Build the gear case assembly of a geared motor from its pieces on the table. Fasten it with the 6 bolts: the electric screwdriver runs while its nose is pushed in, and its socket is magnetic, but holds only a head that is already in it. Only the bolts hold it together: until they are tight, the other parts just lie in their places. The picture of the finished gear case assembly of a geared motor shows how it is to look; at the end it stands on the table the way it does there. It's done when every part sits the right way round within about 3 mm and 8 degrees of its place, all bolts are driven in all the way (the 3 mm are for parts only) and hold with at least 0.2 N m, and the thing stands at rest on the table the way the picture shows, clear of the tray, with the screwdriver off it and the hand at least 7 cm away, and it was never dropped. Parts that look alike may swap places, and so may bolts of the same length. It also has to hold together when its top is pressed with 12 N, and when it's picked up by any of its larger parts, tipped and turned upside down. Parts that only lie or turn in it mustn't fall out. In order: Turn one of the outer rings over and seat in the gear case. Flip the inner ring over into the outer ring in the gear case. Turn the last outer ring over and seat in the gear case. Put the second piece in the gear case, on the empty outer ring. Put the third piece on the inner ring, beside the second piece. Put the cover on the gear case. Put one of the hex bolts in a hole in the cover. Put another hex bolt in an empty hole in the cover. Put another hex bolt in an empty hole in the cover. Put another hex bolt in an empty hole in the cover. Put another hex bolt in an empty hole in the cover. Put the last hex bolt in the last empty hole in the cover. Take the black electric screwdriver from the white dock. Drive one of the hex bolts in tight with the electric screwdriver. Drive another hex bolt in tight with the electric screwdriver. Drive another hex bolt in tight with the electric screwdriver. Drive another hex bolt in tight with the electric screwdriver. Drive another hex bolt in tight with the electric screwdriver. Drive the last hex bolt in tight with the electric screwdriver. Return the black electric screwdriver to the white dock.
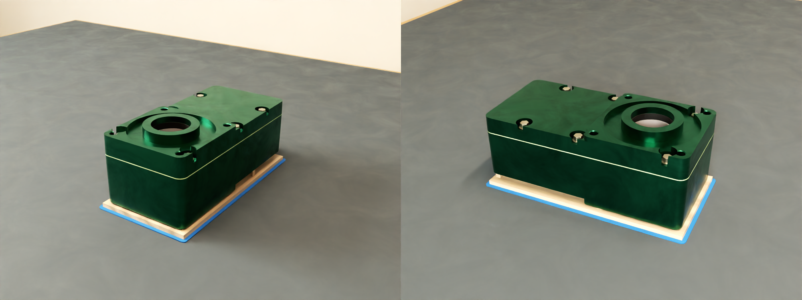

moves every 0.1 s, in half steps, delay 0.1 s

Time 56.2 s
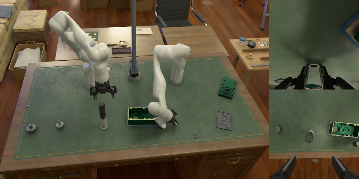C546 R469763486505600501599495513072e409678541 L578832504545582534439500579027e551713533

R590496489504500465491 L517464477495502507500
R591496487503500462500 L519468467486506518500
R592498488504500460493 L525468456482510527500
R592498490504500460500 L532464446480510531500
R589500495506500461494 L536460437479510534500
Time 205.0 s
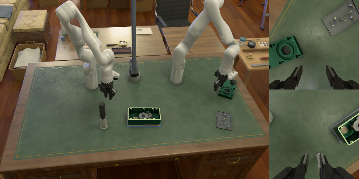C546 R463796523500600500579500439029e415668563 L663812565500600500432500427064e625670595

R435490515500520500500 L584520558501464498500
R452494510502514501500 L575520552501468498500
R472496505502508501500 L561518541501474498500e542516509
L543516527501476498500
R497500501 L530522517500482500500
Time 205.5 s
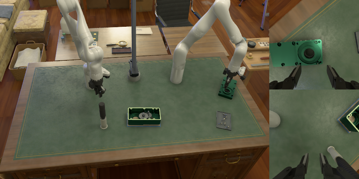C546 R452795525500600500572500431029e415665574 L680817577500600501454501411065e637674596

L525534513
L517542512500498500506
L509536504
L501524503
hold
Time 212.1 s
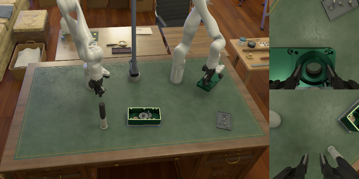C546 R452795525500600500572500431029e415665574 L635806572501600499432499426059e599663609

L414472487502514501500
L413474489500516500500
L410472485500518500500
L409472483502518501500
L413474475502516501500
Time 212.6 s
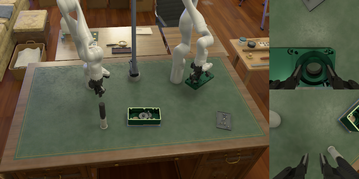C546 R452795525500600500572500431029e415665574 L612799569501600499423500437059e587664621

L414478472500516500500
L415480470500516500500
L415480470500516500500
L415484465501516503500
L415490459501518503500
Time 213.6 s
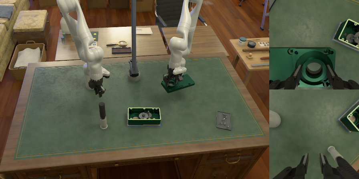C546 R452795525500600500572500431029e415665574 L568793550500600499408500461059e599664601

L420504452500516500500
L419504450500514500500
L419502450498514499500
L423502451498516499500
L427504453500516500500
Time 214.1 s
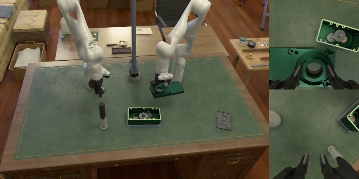C546 R452795525500600500572500431029e415665574 L547795538500600499403499474059e597670576

L427506453500514500500
L424508450500514500500
L422506449498516499500
L425506448499516497500
L427508451498516499500e453544436
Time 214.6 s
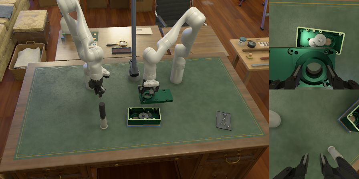C546 R452795525500600500572500431029e415665574 L527797524499600499401499488059e586679557

L435512454500516500500
L449522467
L463532480498504499500
L481534494
L493522497
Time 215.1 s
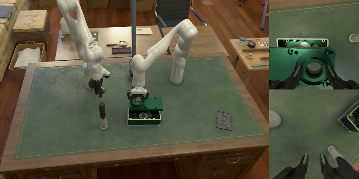C546 R452795525500600500572500431029e415665574 L514804515499600499400499497059e577688546

L500510500
hold
hold
L500494500501500498500
hold
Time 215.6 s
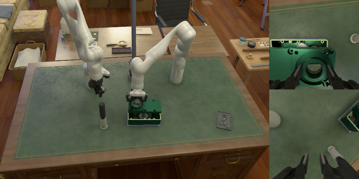C546 R452795525500600500572500431029e415665574 L513806515499600499400499497059e577689545

hold
hold
hold
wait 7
L500500496500500496500
L500508489
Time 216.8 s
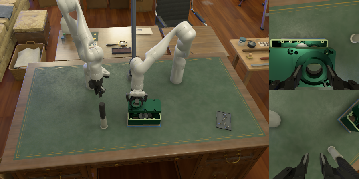C546 R452795525500600500572500431029e415665574 L513806515499600499400499497059e577689545

L502516481
L501520477
L501520477
L502518486
L501514492
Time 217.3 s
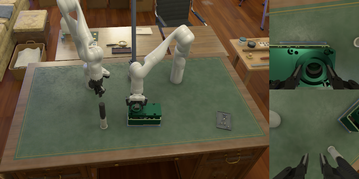C546 R452795525500600500572500431029e415665574 L514812510500600499400500497059e575693541

L497510497
L496506500
L497504501
L500500500
L502500501
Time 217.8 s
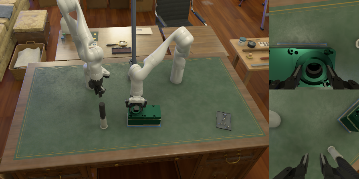C546 R452795525500600500572500431029e415665574 L513814510500600499400500497059e574694540

hold
L502498501
hold
L502498501
hold
hold
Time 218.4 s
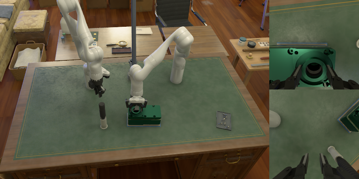C546 R452795525500600500572500431029e415665574 L513815510500600499400500497059e574694540

hold
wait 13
L499496502
L499498502
L499500502501500498500
L500502500
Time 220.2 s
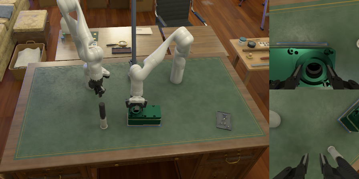C546 R452795525500600500572500431029e415665574 L513815510500600499400500497059e574694540

hold
L501498498
L501498498
L501500498
hold
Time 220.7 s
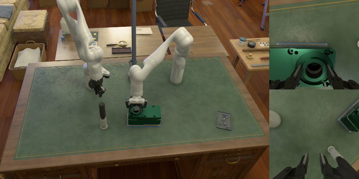C546 R452795525500600500572500431029e415665574 L513816510501600499400501497059e574695539

L500502500
L501502498
L499504497
L499504497499500502500
L497502501
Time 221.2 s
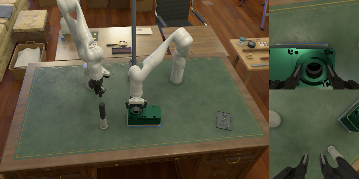C546 R452795525500600500572500431029e415665574 L513816510502600499400502497059e573695539

L497502503500500504500
L498502506
L498502506
L499504506
L502504505
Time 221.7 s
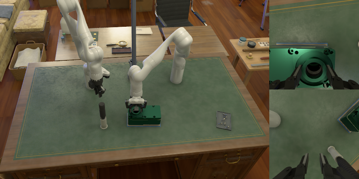C546 R452795525500600500572500431029e415665574 L513816510501600499400501498059e573695539

L503504503
L502506501
L501506498
L501508498500498504500
L500508500
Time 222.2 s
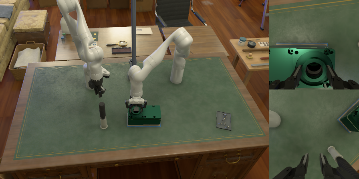C546 R452795525500600500572500431029e415665574 L513816510501600499400501497059e573695539

L499508502
hold
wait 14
L499504502
L499502502
L499498502
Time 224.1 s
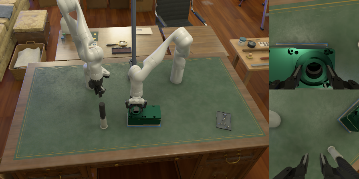C546 R452795525500600500572500431029e415665574 L513816510501600499400501497059e573695539

L499496502
L498490499
L498488499
L500486500
L500486500
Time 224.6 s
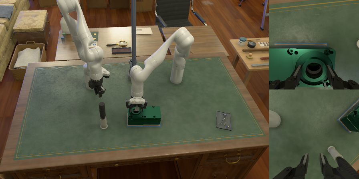C546 R452795525500600500572500431029e415665574 L513816510498600499400498497059e575694540

L500486500
L500488500
L502488501
L502490501
L501486498e507500499
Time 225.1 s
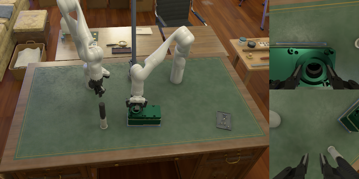C546 R452795525500600500572500431029e415665574 L513814510498600499400498497059e575693541

L500482500
L500478500501500498500
L500478500
L501484498
hold
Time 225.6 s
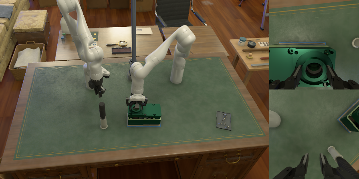C546 R452795525500600500572500431029e415665574 L513810510498600499400498497059e577692541

L500496500
hold
L500496500
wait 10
L500500500
L500510500502500496500
L500518500
L500518500
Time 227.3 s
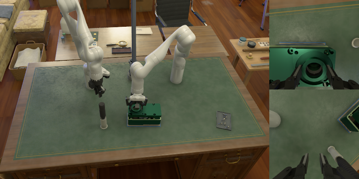C546 R452795525500600500572500431029e415665574 L513811510499600500400499497059e576694540

L501512498
L501508498
hold
L500500500
hold
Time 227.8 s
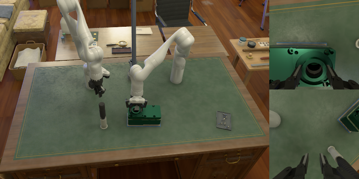C546 R452795525500600500572500431029e415665574 L513814510499600500400499497059e575695539

L502500501
L502498501
L502498501
hold
hold
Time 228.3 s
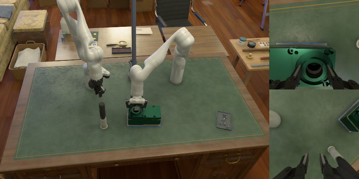C546 R452795525500600500572500431029e415665574 L513815510499600500400499497059e575695539

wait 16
L500494500
L500496500
L500498500
hold
L500500500
hold
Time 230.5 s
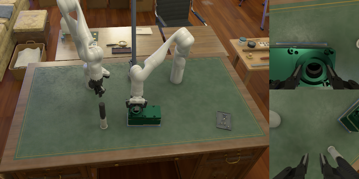C546 R452795525500600500572500431029e415665574 L513815510499600500400499497059e575695539

L500500500
hold
L498500499
hold
L499500497
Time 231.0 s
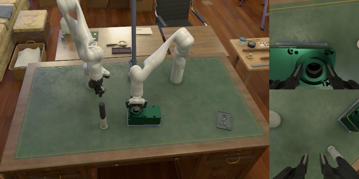C546 R452795525500600500572500431029e415665574 L513815510500600500400500497059e574695539

L499500497
L499502497
L498502499499500502500
L498502504
L499502506
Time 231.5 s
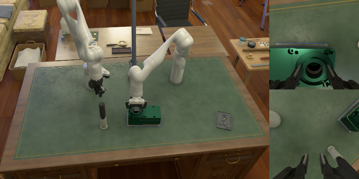C546 R452795525500600500572500431029e415665574 L513816509501600500400501497059e574696538

L499500506
L500500504501500503500
L501500503
L502502501
hold
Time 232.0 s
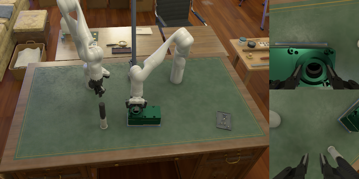C546 R452795525500600500572500431029e415665574 L513816510500600499400500497059e574695539

L501502498
L498500499
L498502499
L498502499499500502500
hold
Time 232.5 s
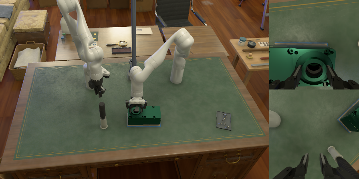C546 R452795525500600500572500431029e415665574 L513817510499600500400499497059e574696538

hold
hold
L497500501
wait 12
L497504501500500504515
L497504501500500504510
hold
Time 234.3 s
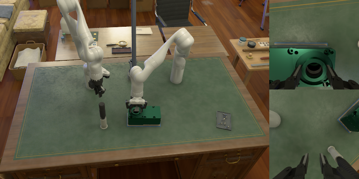C546 R452795525500600500572500431029e415665574 L513817510499600500400499497062e575696538

hold
L503502499
hold
hold
hold
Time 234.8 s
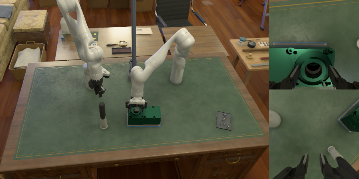C546 R452795525500600500572500431029e415665574 L513817510497600500400497497069e575695538

hold
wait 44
L503494499
L503478497
L512460498
L523450501
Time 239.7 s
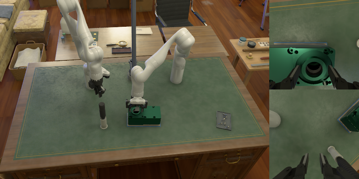C546 R452795525500600500572500431029e415665574 L513814510497600500400497497070e577693540

L541458505501504498495
L556474502501510498500
L570490504500516500492e558484512
L590500504500518500500
L605504504500518500495
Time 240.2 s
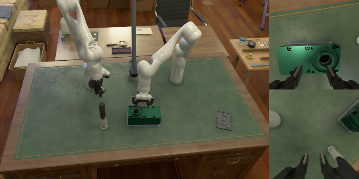C546 R452795525500600500572500431029e415665574 L527807511498600500400498505061e590687545

L611508505500518500500
L612508503500520500495
L608504501501520498500e579492523
L608502503503518499495
L604502506502518501500
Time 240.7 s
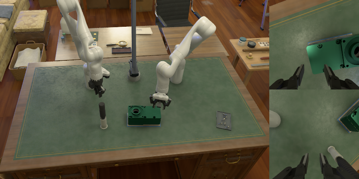C546 R452795525500600500572500431029e415665574 L556808512499600500403499523047e610684552

L606504507500518500496
L606504507500518500500
L608504503501518498495
L610504502501518498500e568506534
L608504501500518500495
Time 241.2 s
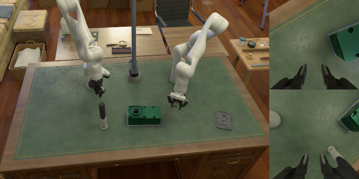C546 R452795525500600500572500431029e415665574 L584809513499600500408499539039e627682562

L609506504500518500500
L607506505500518500495
L610508508501518498500e564514539
L611508506501518498495
L609506504500518500500
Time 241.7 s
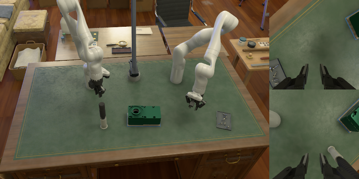C546 R452795525500600500572500431029e415665574 L612811515500600500416499554026e644686572

L608506501498518499495
L608506503499518497500
L606504502501518498495e556528533
L609504504500518500500
L611506506500518500495
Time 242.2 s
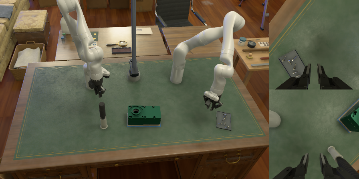C546 R452795525500600500572500431029e415665574 L640812516500600500426500567018e659692582

L611508506501518498500
L602508505501516498500
L591506502500514500500e541534522
L570506500498512499497
L546508500
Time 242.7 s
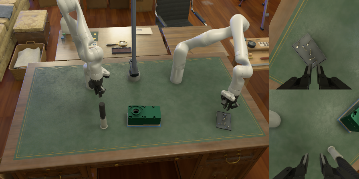C546 R452795525500600500572500431029e415665574 L665813518500600500436500577013e668699588

L524506500501504498500
L511504500
hold
hold
hold
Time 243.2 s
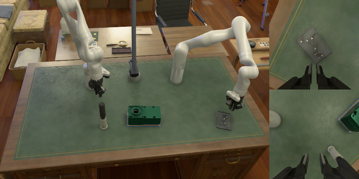C546 R452795525500600500572500431029e415665574 L671815518500600500439500579010e671702589

hold
hold
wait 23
R502498501501502498500 L500496500
R516494503503506497500 L498486499
R533490505504512495500 L497474497
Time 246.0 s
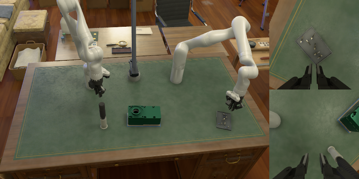C546 R453794525501600501571500429029e415665574 L671814518500600500439500579010e670701589

R557480509508518492500 L489480491496502505500
R578472512508524491500 L480498487492506509500
R595470508510528487500 L474530484489508515500
R599474508511530485496 L470552483488508519500e543550512
R600474511511532485500 L478560490492506514500
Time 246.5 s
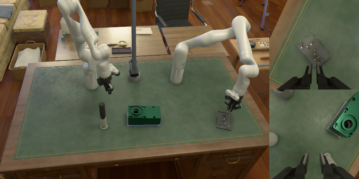C546 R473788528511599507554500416027e417666568 L666817514491599493443500582010e675706592

R599472512509532484500 L487552494
R598472510507530483500 L491540496
R600472506505530483500 L494528498
R601472509505530483500 L498514499
R599472508503530482500
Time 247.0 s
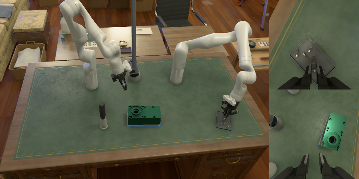C546 R499780531526596508528501404025e422667564 L664826513488599492444500583010e678711590

R596470509503532482500
R592468509502532481500
R593468512500530480500
R596470511500530480500
R592472514499530482500
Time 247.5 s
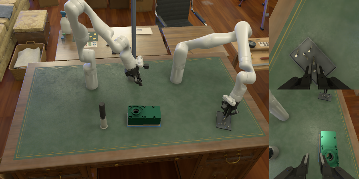C546 R523773534542591501501501400025e427666566 L664826513488599492444500583010e678711590

R588472514498528484500e534494523
R582472512496524485500e537494531
R581472504496524485500e537496529
R573474503496524485500
R556480502495524487500
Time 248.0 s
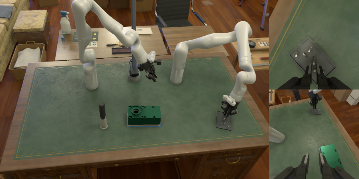C546 R545766537552585489478502403025e437665570 L664826513488599492444500583010e678711590

R546488500494518489500e522498520
R540496498
R537504496497502497494
R528512497
R518512499
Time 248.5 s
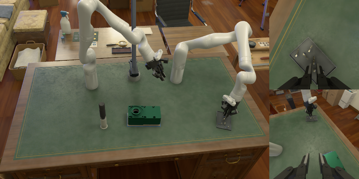C546 R555766537555582483470501405025e444666570 L664826513488599492444500583010e678711590

R507506499500500500504
R501500498500500500515
hold
hold
R498500499500500500488
